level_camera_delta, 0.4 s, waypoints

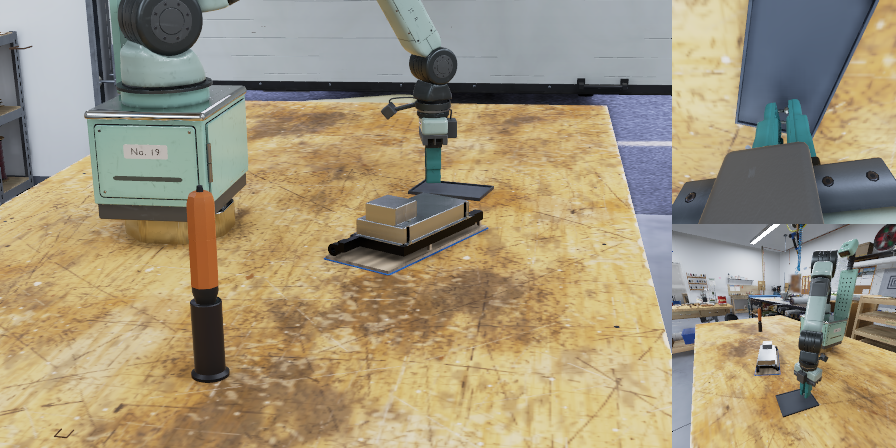R 182 540 2036, 0 100 0, 0 0 -100, 11. Camera 570, -1 30 95, 100 2 0

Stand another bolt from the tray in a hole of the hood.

R499501496500534500498
